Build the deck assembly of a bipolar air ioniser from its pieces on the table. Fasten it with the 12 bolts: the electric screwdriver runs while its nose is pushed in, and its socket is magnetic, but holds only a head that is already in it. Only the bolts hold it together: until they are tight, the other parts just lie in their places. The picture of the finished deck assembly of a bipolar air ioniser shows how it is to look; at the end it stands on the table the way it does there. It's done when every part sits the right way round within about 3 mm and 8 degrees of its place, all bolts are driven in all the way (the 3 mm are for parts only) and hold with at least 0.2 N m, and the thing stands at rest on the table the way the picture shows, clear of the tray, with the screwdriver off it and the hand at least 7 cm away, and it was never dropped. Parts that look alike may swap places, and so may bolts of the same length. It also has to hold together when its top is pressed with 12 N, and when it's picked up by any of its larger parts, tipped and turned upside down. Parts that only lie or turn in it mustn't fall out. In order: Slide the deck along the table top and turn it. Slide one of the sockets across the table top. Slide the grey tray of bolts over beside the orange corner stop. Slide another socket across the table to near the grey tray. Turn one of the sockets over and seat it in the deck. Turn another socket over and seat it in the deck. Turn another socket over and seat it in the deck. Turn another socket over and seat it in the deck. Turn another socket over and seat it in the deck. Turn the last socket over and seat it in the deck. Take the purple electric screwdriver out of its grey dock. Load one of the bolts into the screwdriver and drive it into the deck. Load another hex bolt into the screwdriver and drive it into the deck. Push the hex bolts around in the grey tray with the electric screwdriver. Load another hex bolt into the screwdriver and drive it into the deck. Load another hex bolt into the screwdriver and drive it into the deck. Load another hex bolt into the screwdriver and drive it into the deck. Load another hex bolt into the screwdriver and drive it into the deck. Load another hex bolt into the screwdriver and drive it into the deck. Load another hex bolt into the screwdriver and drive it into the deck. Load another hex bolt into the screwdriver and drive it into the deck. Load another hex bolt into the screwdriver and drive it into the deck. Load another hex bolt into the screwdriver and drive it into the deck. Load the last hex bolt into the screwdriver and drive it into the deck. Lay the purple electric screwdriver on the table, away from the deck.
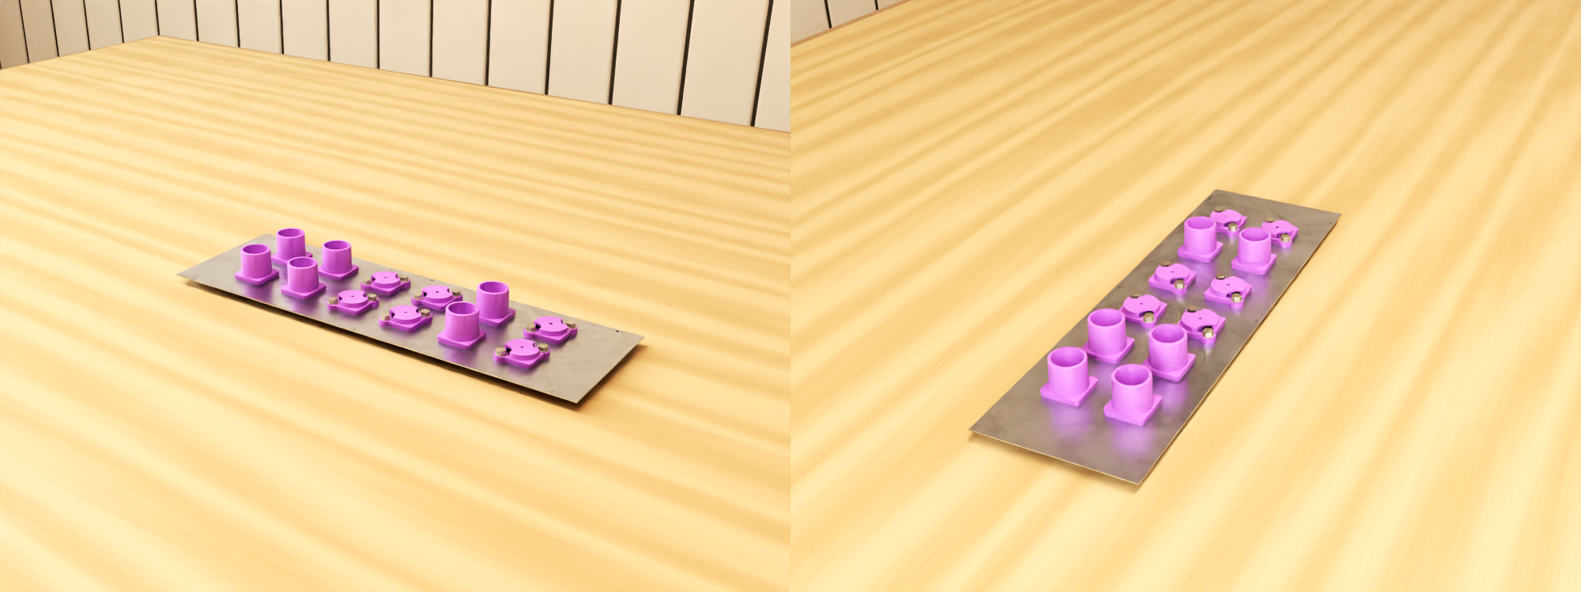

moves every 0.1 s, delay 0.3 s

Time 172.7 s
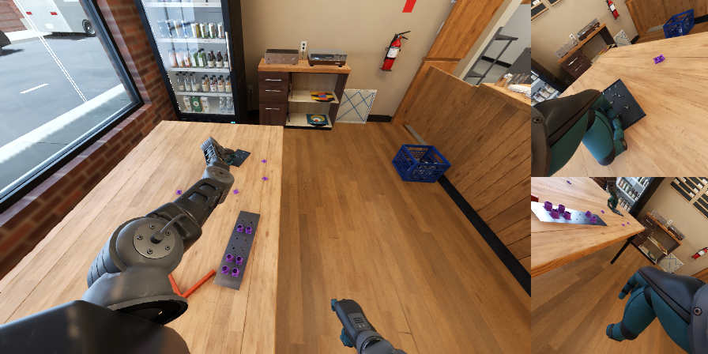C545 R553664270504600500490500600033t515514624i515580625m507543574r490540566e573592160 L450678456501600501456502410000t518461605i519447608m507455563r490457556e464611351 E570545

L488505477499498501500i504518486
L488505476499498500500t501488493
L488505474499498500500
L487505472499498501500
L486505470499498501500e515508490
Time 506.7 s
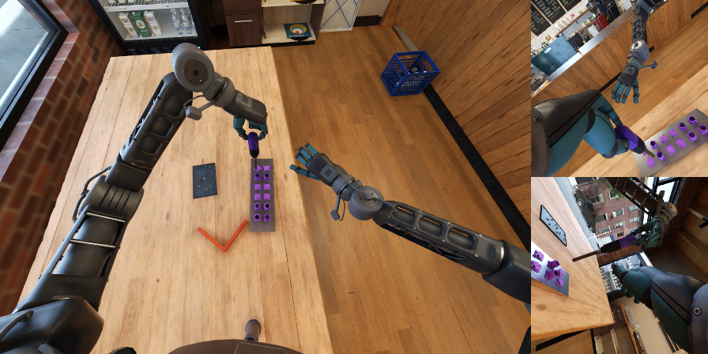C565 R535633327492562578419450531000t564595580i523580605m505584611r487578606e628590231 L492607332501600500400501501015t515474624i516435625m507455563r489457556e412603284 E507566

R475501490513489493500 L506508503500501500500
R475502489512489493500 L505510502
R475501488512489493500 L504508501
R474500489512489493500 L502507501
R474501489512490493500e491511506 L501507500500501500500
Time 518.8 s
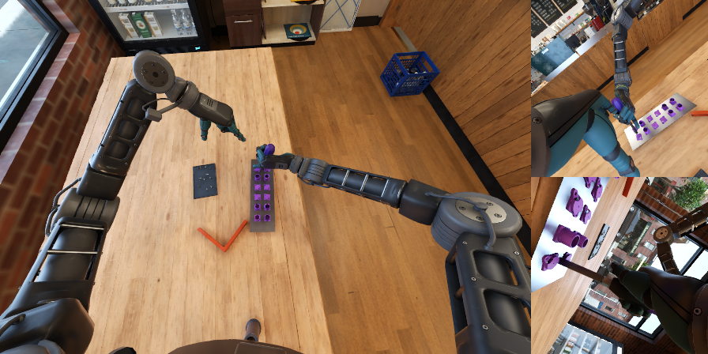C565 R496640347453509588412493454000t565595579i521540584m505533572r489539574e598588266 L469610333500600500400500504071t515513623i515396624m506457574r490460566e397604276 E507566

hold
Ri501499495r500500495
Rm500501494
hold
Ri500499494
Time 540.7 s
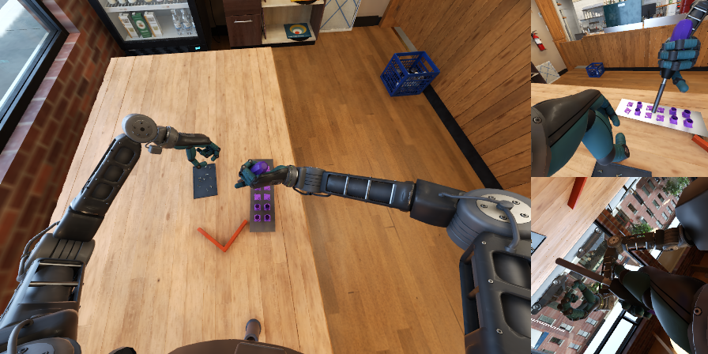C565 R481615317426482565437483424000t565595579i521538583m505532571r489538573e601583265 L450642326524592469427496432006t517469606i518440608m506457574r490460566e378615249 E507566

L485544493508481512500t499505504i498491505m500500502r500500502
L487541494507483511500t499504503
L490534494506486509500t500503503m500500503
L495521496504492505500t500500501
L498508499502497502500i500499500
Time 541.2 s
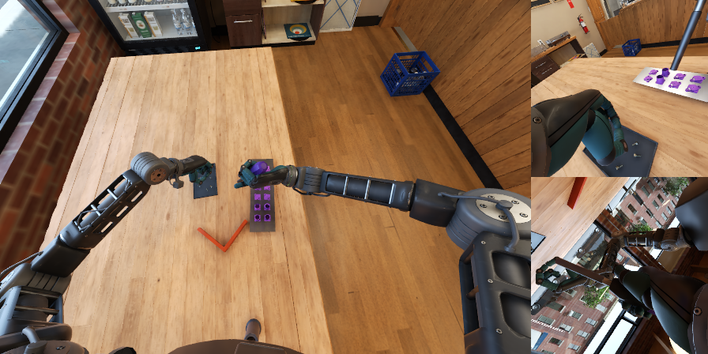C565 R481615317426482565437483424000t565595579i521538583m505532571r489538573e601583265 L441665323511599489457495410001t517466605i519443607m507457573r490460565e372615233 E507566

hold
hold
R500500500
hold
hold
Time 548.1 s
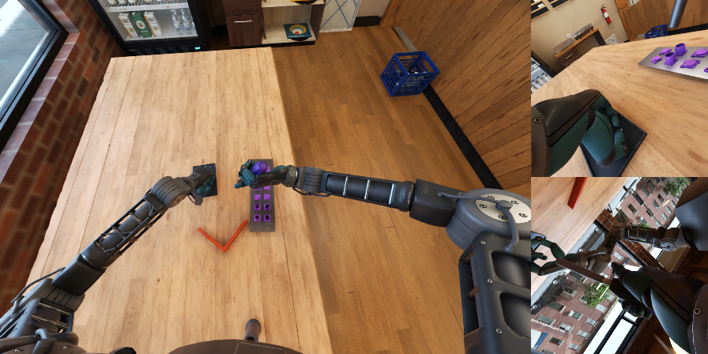C565 R481615317426482565437483424000t565595579i521538583m505532571r489538573e601583265 L443675320508600498473500404001t517465606i518441607m506457574r490460566e376622226 E507566

Li500504500
Lt500498500i500504500
Lt500497500
Lt500499499i500501499
Lt501497498i501503498m500500498r500500498
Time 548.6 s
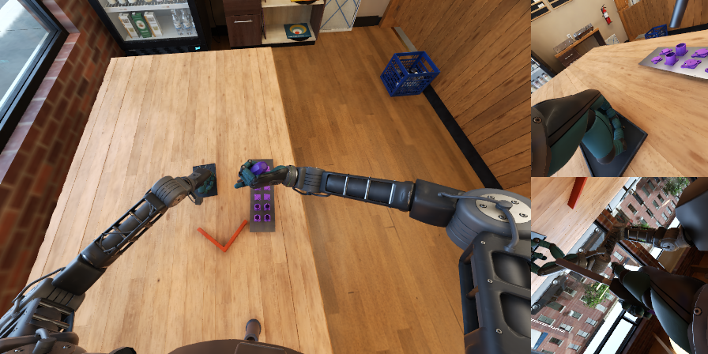C565 R481615317426482565437483424000t565595579i521538583m505532571r489538573e601583265 L443675321508600498473500404000t517461606i519447608m506457574r490460566e376622227 E507566

Lt501496497i501505497m500500497r500500497
Lm500500497r500500497
Lm500500497r500500497
Lm500500497r500500497
Lm500500497r500500497
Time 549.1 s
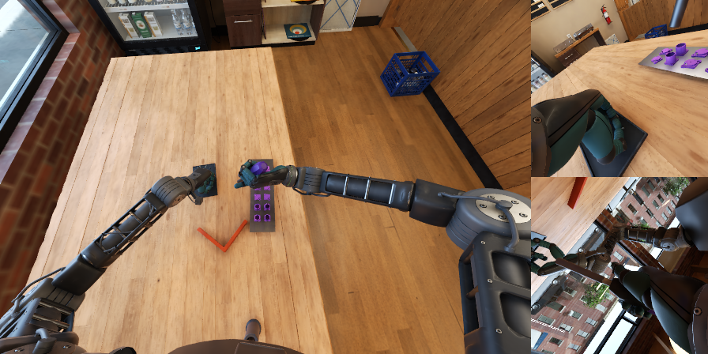C566 R481615317426482565438483424000t565595579i521538583m505532571r489538573e600582266 L442675320508600498473500404000t518461606i519448607m507457571r490460563e376622226 E507566

Lm500500497r500499497
Lm500500497r500499497
Lm500500497
Lm500500497r500499498
Lm500499498
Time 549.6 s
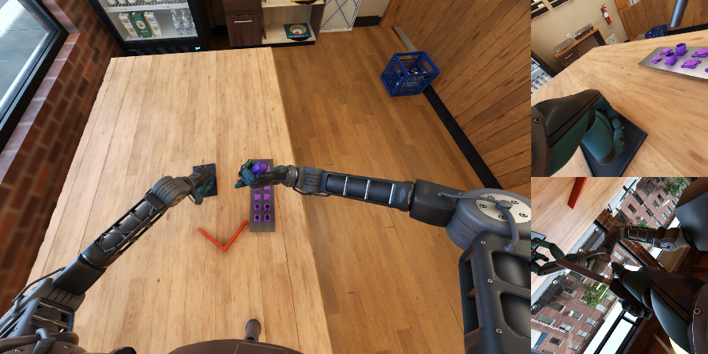C566 R481615318426482565438483424000t565595579i521538583m505532571r489538573e600582266 L442675320508600498473500404000t518461606i519448607m507457566r490459558e376622226 E507566

Lr500499499
Lm500499499
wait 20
L500491500499501499500
L499478500498503496500
L496475501496508492500t500495498
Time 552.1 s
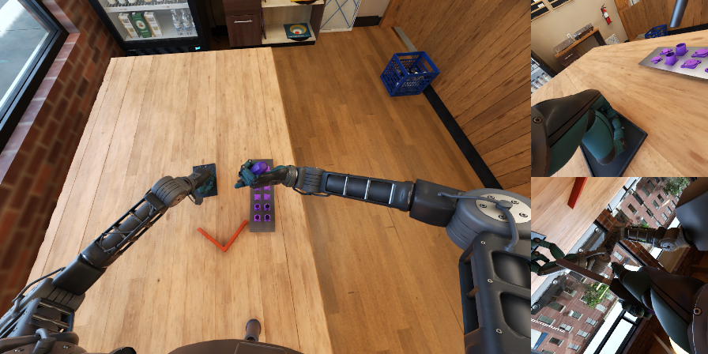C566 R481615318426482565438483424000t565595579i521538583m505532571r489538573e600582266 L442675320508600498473500404000t518461606i519448607m507455563r490457556e376622226 E507566

L494482501494513487500
L493487502492514482500
L494489501491513480500
R489500502 L494490502492509479500
R473500504 L495492502492505477500
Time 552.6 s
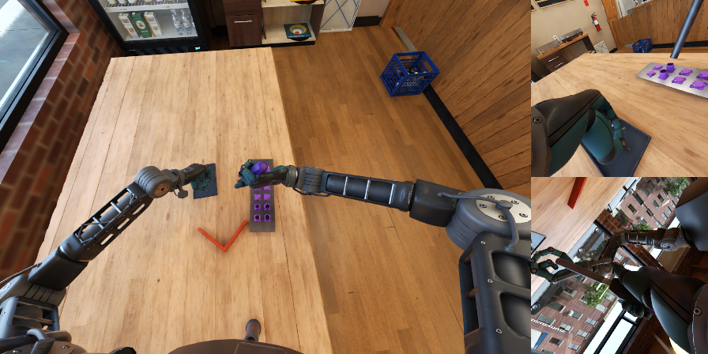C566 R480615317426482565438483424000t565595579i521538583m505532571r489538573e600582266 L441665320525596486457498410000t518461606i519448608m507455563r490457556e369613229 E507566

R461500504 L494494501492501476500
R457500504 L493495501492497476500
R457500504 L495497500491494477500
R457500505 L496499499491492478500i501505497
R461501505 L495500499492491478500
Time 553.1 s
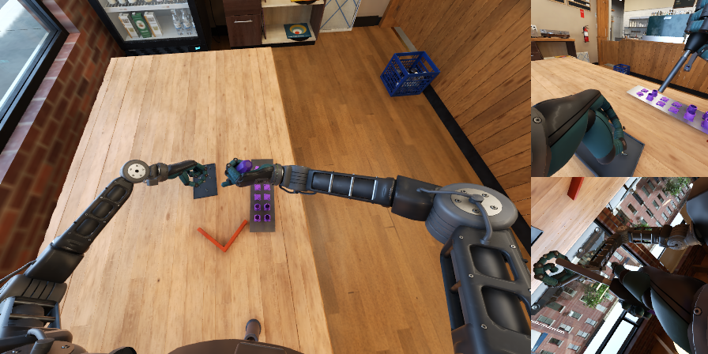C566 R466615319426482564438483424000t565595579i521538583m505532571r489538573e589586271 L439660320560574471452505413000t518460606i519448608m507455563r490457556e372617228 E507566

R467504505 L495499499492490479500
R475507504 L497499499492490480500
R483508503 L498500498492491481500
R491506502 L498500499495494487500
L499500500498498494500
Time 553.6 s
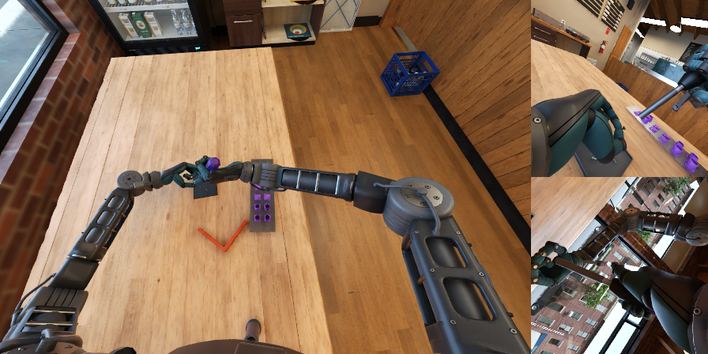C565 R447618322426482565437483424000t565595579i521538583m505532571r489538573e572591275 L439659320588539474469507405000t518460606i519448608m507455563r490457556e380627222 E507566

hold
R499499501
hold
hold
hold
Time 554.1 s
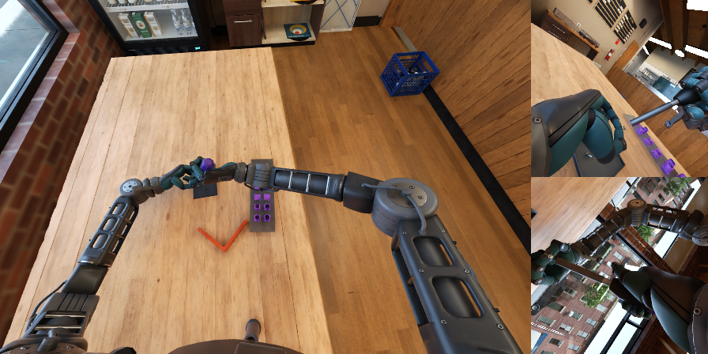C565 R445619323426482565437483424000t565595579i521538583m505532571r489538573e570592275 L438658320594527477475506403000t518460606i519448608m507455563r490457556e383629220 E507566

hold
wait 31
R500501500 L500500500502498501500
R498503500 L500499500506495501500
R497505500 L500499500509492501500
R498504500 L499500499510491501500t500496498
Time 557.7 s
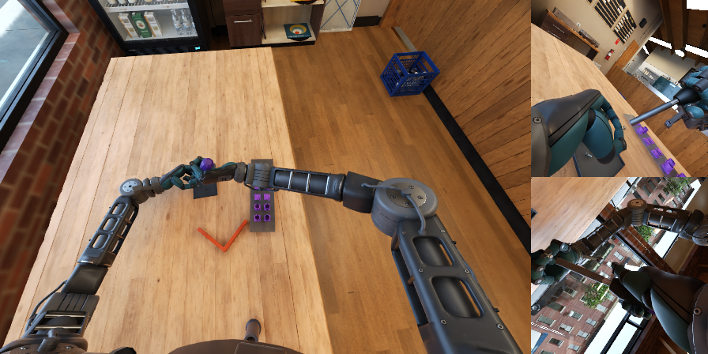C565 R445619323426482565437483424000t565595579i521538583m505532571r489538573e569592275 L438658320594528478476507403000t518460606i519448608m507455563r490457556e383629220 E507566

R500503501 L499500500509493501500
R500501501
L500499501
hold
hold
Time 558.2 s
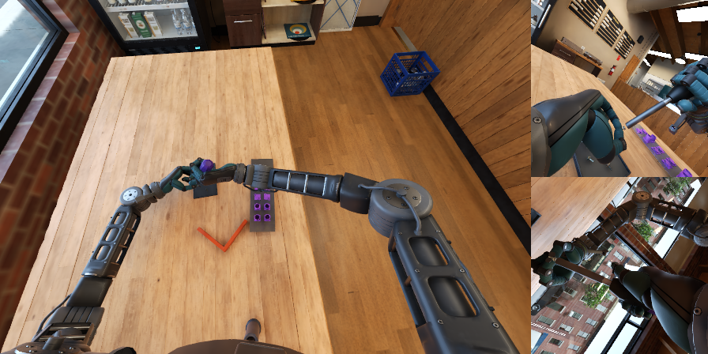C565 R444621323426482565437484424000t565595579i521538583m505532571r489538573e568593275 L438658320595531494487521403000t518460606i519448608m507455563r490457556e387633213 E507566

hold
hold
hold
hold
hold
hold
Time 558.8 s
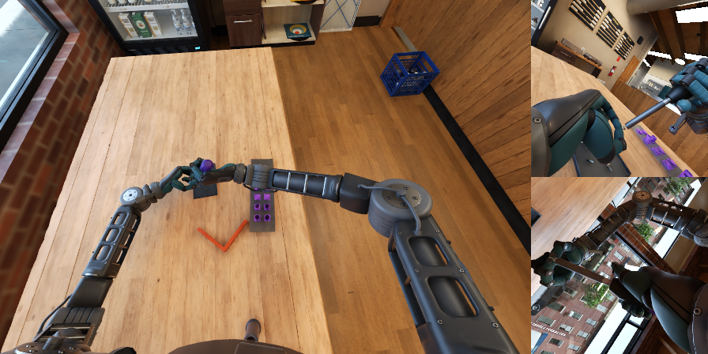C565 R444621323426482565437483424000t565595579i521538583m505532571r489538573e568593275 L438658320595531494487521403000t518460606i519448608m507455563r490457556e387633213 E507566

hold
R499500501
hold
R499501500
R499501500
hold
R500500501
hold
R499500501
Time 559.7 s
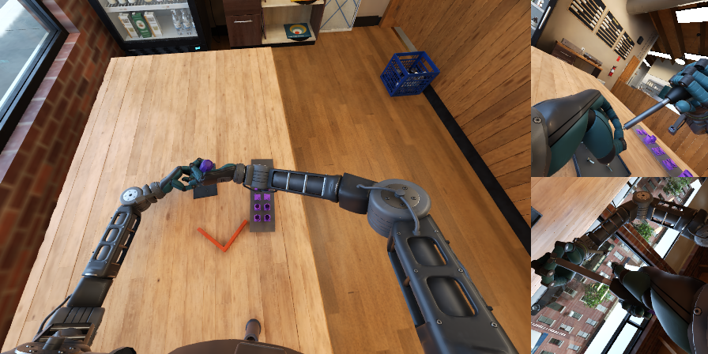C565 R443622323426482565437484424000t565595579i521538583m505532571r489538573e567593275 L438658320595531494487521403000t518460606i519448608m507455563r490457556e387633213 E507566

hold
R499500500
L500500501499502501500
R500501499 L500500501498504501500
R500500500 L500499501498505501500
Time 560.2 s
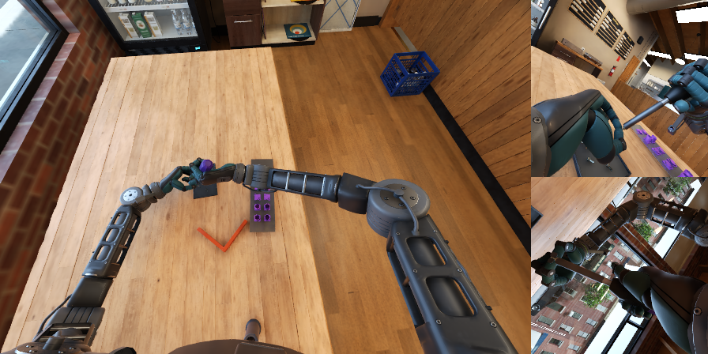C565 R443622323426482565437483424000t565595579i521538583m505532571r489538573e567593275 L438658320595531494487521403000t517460606i519448608m507455563r490457556e387633213 E507566

R500500501 L500500501497505501500
Rr500500495 L500499501497505501500
L499499501497505501500
R499499501 L500500501498505501500
R499499500m500501494 L500500500498505501500
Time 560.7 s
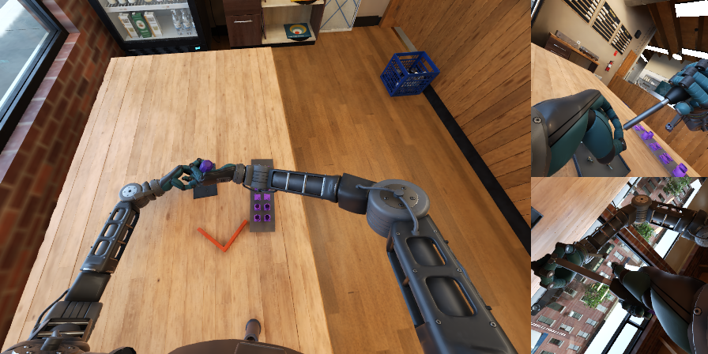C565 R443622323426482565437484424000t565595579i521538582m505532571r489538573e567593275 L438658320594532485479517404000t517460606i519448608m507455563r490457556e384631217 E507566

Ri500499494 L500500500497505501500
R500500500 L500500501497505501500
R501500501 L500500501498505501500
R501500501 L500500501498506501500
R500500501 L501500501497506501500
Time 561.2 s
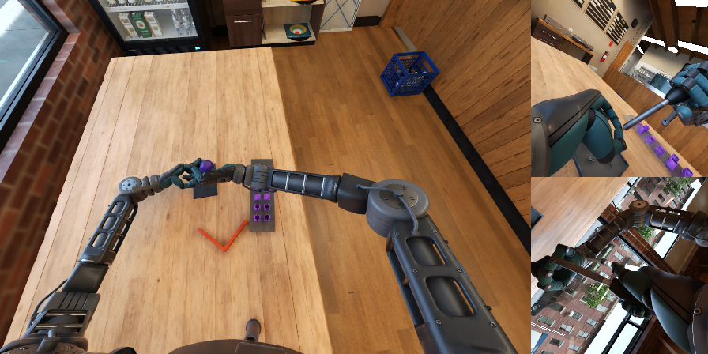C565 R443622323426482565437483424000t565595579i521537582m505531570r489537573e567593275 L438658320591533475470511405000t517460606i519448608m507455563r490457556e383629223 E507566

R499500502 L500499501497505501500
R499499501 L500499501498505501500
R499499499 L500500500498505501500
hold
R500500500
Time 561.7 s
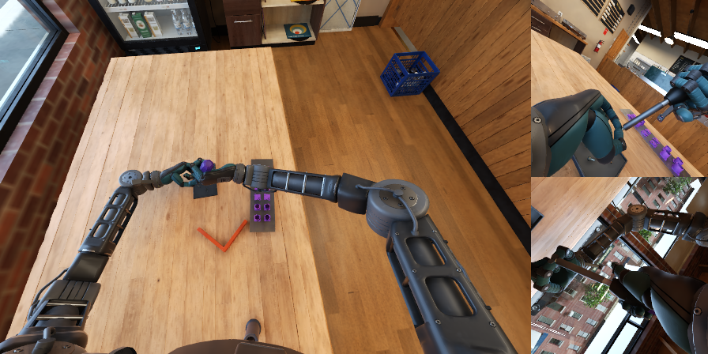C565 R443622323426482565437483424000t565595579i521537582m505531570r489537572e567593275 L438658320588533464460507408000t517460606i519448608m507455563r490457556e382628229 E507566

hold
R500499500
R501498500
R501496500
R502495500 Li501505496
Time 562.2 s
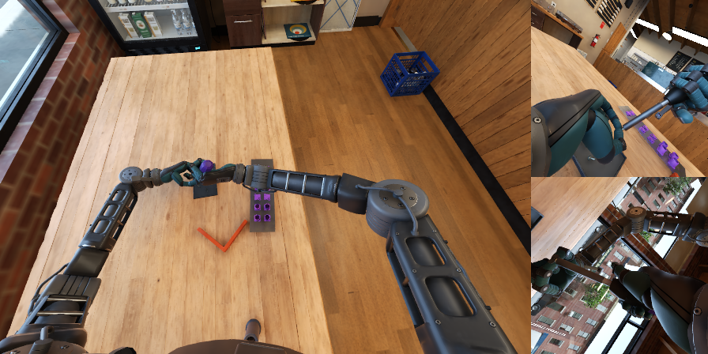C565 R443623323426482565437483424000t565595579i521537582m505531570r489537572e567593275 L438658320586533461457505410000t517460606i519448608m507455563r490457556e382627230 E507566

R502494499
R502494499
R502494499
R502496500
hold
